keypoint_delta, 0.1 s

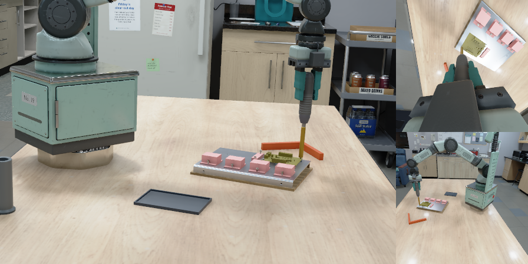R 288 302 1644, -1 100 0, -94 0 -33, 31. Camera 502, 1 24 97, 100 -4 0

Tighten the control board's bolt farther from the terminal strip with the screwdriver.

R500503500470500489529500510
